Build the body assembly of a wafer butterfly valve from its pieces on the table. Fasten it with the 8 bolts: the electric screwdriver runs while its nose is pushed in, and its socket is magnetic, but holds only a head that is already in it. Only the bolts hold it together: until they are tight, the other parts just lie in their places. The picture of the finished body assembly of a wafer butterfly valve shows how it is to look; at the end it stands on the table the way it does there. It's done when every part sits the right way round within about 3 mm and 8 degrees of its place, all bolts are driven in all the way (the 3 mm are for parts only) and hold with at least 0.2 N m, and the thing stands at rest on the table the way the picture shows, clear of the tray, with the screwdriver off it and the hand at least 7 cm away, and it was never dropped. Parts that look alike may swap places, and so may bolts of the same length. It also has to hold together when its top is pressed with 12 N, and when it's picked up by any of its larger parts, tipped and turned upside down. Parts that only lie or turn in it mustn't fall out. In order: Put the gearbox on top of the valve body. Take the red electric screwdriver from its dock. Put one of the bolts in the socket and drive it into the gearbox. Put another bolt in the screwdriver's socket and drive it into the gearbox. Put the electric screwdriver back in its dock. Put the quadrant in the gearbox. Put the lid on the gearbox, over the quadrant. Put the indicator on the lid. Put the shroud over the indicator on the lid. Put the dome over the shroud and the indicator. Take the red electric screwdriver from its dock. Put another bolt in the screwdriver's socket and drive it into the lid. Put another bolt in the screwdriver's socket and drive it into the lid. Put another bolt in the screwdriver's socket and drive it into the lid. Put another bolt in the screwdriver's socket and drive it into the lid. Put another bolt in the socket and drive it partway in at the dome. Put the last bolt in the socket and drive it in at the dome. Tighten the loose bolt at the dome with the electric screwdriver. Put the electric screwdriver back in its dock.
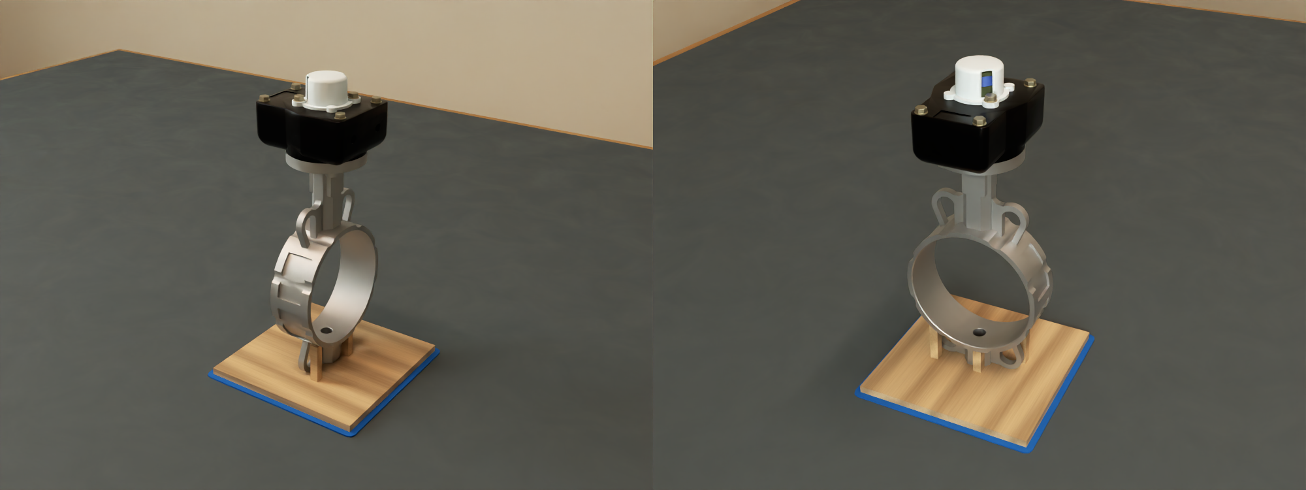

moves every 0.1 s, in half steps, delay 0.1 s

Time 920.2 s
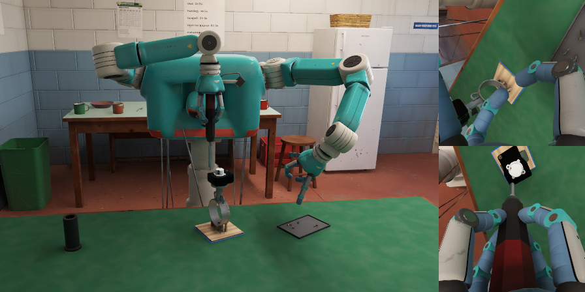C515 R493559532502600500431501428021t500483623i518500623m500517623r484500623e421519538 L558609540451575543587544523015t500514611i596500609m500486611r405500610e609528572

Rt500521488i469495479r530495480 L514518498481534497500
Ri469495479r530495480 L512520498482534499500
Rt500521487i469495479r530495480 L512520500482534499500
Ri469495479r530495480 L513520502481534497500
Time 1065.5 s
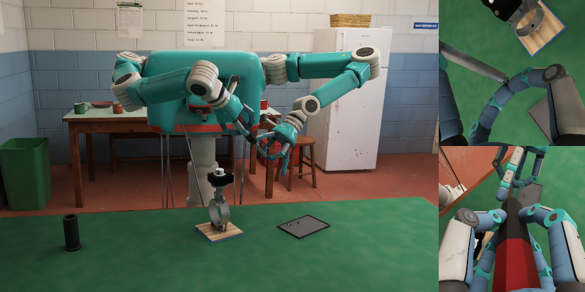C515 R517564521552569551529541414021t500483623i518500622m500518623r484500623e434541540 L536593541440570461449504586000t500505611i588500615m500495611r413500615e624522594

Rt499521487m496470480 L496496503
Rt499521487m496470480
Rt499521487m496470480 L497496505
Rt499521488m496470480
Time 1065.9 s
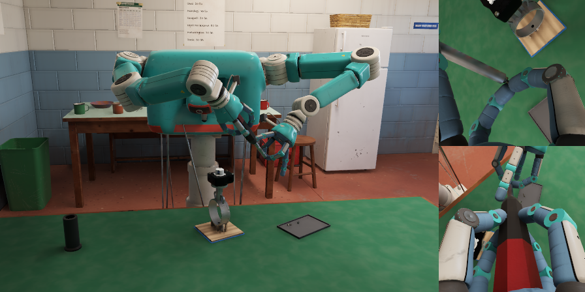C515 R517564521552569551529541414021t500483623i518500622m500518623r484500623e434541540 L536593541440570461449504586000t500505611i588500615m500495611r413500615e624522594

Rt499521488m496469480 L498496502
Rt499521488m496469480 L498494500
Rt499521487m496469479
Rt499521487m496469479
Rt499521487m496469479
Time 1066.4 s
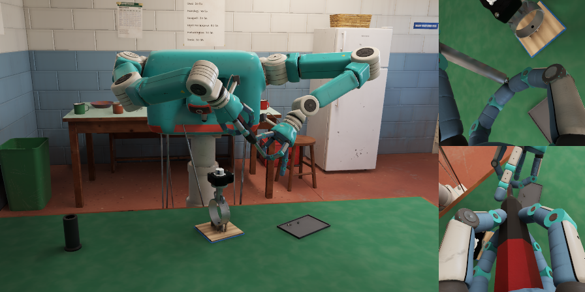C515 R517564521552569551529541414021t500483623i518500622m500518623r484500623e434541540 L536593541440570461449504586000t500505611i588500615m500495611r413500615e624522594

Rm496469479 L500496502
Rm496469479
Rm496469479
Rm496469479
Rm496469479
Rm496469479
Rm496469479
Rm496469479
Rt499521488m496469479
Rt499521488m496469479
Rt499521488m496469479
Rm496469479
Rm496469479
Rm496469479
Rm496469479
Rm496469479
Rm496469479
Rt499521488m496469479
Rt499521488m496469479
Rt499521488m496469479
Rt499521488m496469479
Rt499521488m496469479
Rt499521488m496469479
Rt499521488m496469479
Rt499521488m496469479
Rt499521488m496469479
Rt499521488m496469479
Rt499521488m496469479
Rt499521488m496469479
Rt499521488m496469479
Rt499521488m496469479
Rt499520488m496469479
Rt499520488m496469479
Rt499521488m496469479
Rt499521488m496469479
Rt499521488m496469479
Rt499520488m496469479
Rt499520488m496469479
Rt499520488m496469479r529501481
Rt499521488m496469479r529501481
Rt499520488i470501479m496469479
Rt499520488i470501479m496469479r530501480
Rt499520488i470501479m496469479r530501480
Rt499520488i470501479m496469479r530501480
Rt499520488i470501479m497469479r529501481
Rt499520488i470501479m497469479r529501481
Rt499520488i470501479m497469479r530501481
Rt499520488i470501479m497469479r530501480
Rt499520488i470501479m497469479r530501480
Rt499520488i470501479m497469479r529501481
Rt499520488i470501479m497469479r529501481
Rt499520488i470501479m497469479r530501481
Rt499520488i470501479m497469479r530501480
Rt499520488i470501479m497469479
Rt499520488i470501479m497469479r529501481
Rt499520488i470501479m497469479r529501481
Rt499520488i470501479m497469479r530501481
Rt499520488i470501479m497469478r530501480
Rt499520488i470501479m497469478r530501480
Rt499520488i470501479m497469479r529501481
Rt499520488i470501479m497469479r529501481
Rt499520488i470501479m497469479r530501481
Rt499520488i470501479m497469478r530501480
Rt499520488i470501479m497469478r530501480
Rt499520488i470501479m497469479r529501481
Rt499520488i470501479m497469479r529501481
Rt499520488i470501479m497469479r530501481
Rt499520488i470501479m497469478r530501480
Rt499520488i470501479m497469478r530501480
Rt499520488i470501479m497469479r529501481
Rt499520488i470501479m497469479r529501481
Rt499520488i470501479m497469479r529501481
Rt499520488i470501479m497469478r530501480
Rt499520488i470501479m497469478r530501480
Rt499520488i470501479m497469478r530501480 L498496502502498502500
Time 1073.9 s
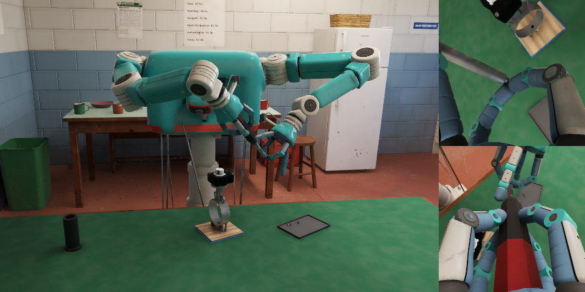C515 R517564521552569551529541414021t500483623i518500622m500518623r484500623e434541540 L536593541440570461449504586000t500505611i588500615m500495611r413500615e624522594

Rt499520488i470501479m497469479r529501481 L497496505502496502500
Rt499520488i470501479m497469478r529501481 L497496505502496502500
Rt499520488i470501479m497469479r529501481 L496496503503496504500
Rt499520488i470501479m497469478r530501480 L498496502503496504500
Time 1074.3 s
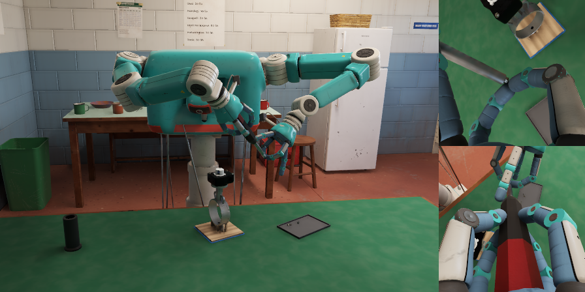C515 R517564521552569551529541414021t500483623i518500622m500518623r484500623e434541540 L536593541440570461447502585000t500505611i588500615m500495611r413500615e624523594

Rt499520488i470501479m497469478r529501481 L498496502503496504500
R500496502505508505500t499520488i470501479m497469478r529501481 L500496502502496502500
R500496502510516510500t499520488i470501479m497469478r529501481
R498494502512518512500t499520488i470501479m497469478r530501480
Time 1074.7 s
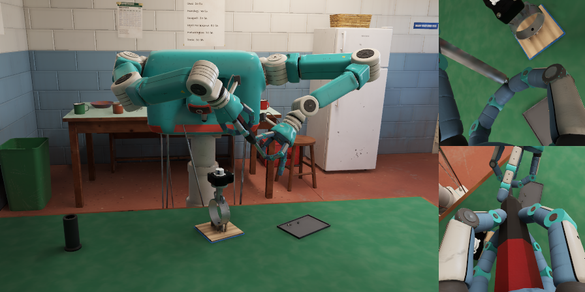C515 R517564521552569550525544414021t500483623i518500622m500518623r484500623e434541540 L536593541440570461445499583000t500505611i588500615m500495611r413500615e624523594

R498496502512518512500t499520488i470501479m497469478r530501480 Lm500508493
R500496502512520512500t499520488i470501479m497469478r530501480 Lt500498499i499500500m500509492r501500501
R501496504512518512500t499520488i470501479m497469479r530501481 Lt500497498i498500501m500509491r502500502
R499494504505508505500t499520488i470501479m497469479r529501481 Li497500502m500510491r503500502
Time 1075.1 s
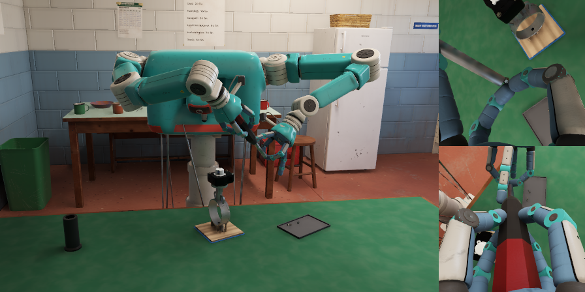C515 R517564521552569550508554416021t500483623i518500622m500518623r484500623e434541539 L536593541440570461445499583000t500505611i587500616m500495611r413500615e624523595

R499494504498498498500t499520488i470501479m497469479r530501481 Lt500496498i496500502m500511490r504500502
R500494502495496497500t499520488i470501479m497469479r530501480 Lt500495497i496500503m500512489r502500501
Rt499520488i470501479m497469479r530501480 Li496500502r503500502
Rt499520488i470501479m497469479r530501480 Lt500494496i496500502m500513488r504500502
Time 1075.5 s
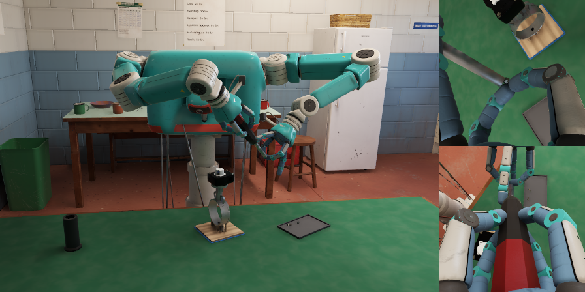C515 R517564521552570549508554416021t500483623i518500622m500518623r484500623e433541539 L536593541440570461445499583000t500505611i583500618m500495611r416500618e624523595

Rt499520488i470501479m497469479r530501480 Lm500514487r505500503
Rt499520488i470501479m497469479r530501480 Li496500502
Rt499520488i470501479m497469479r530501480 Li496500502r504500502
Rt499520488i470501479m497469479r530501480
